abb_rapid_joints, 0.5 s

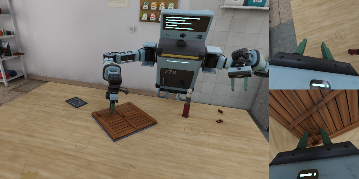R joints 117 54 -94 86 -97 82 -86, 577 -385 63, 5 -9 -100, 88 48 0, 43. L joints 110 75 -55 131 72 -87 -157, 492 338 282, 65 -1 -76, -38 -87 -32, 50. Torso joints 357. Base. Camera 1491 -34 646, -89 -20 -41, -24 97 4
T_ROB_R: MoveAbsJ [116.8,53.8,-94.5,85.7,-97.4,82.4,-85.6], vmax, fine, tool0;
T_ROB_R: g_MoveTo 42.7;
T_ROB_L: MoveAbsJ [110.3,75.0,-54.8,131.3,72.3,-87.0,-156.7], vmax, fine, tool0;
T_ROB_L: g_MoveTo 50.1;
Set_torso [357.5];
Set_base [0.0,0.0,0.0];

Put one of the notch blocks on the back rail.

T_ROB_R: MoveAbsJ [117.9,42.3,-99.3,84.6,-115.9,81.1,-81.4], vmax, fine, tool0;
T_ROB_R: g_MoveTo 33.5;
T_ROB_L: MoveAbsJ [110.3,75.1,-54.8,131.4,72.4,-86.9,-156.7], vmax, fine, tool0;
